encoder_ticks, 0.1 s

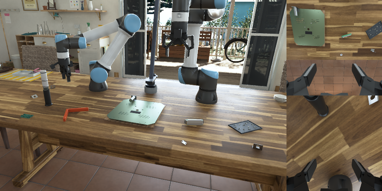R joints -59 -35 144 109 89 -24, 290 -543 901, 0 1 -100, -58 -81 -1, 85. L joints 6 -4 87 83 90 6, 506 241 1153, 0 0 -100, 0 100 0, 85. Camera 1522 347 1338, -90 -24 -37, -26 96 1
1374,1647,3691,3286,3065,1779,85,2113,2007,3036,2996,3071,2113,85

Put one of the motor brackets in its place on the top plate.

1344,1748,3684,3385,3072,1783,85,2113,2007,3036,2995,3072,2113,85
